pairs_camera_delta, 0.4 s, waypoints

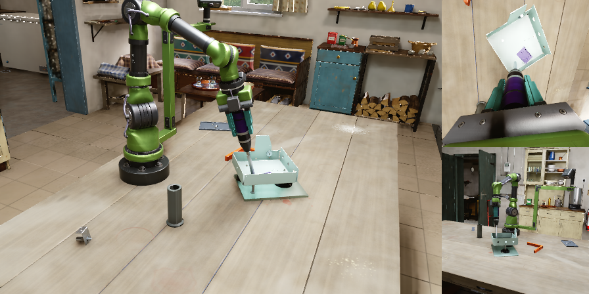R 63 -49 1033, 24 87 43, 96 -15 -23, 37. Camera 1361, 4 -91 -41

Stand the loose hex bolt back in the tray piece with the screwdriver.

position x=-26 y=+8 z=+0 rotation rx=+1.6 ry=+3.5 rz=-7.5 grip=-36
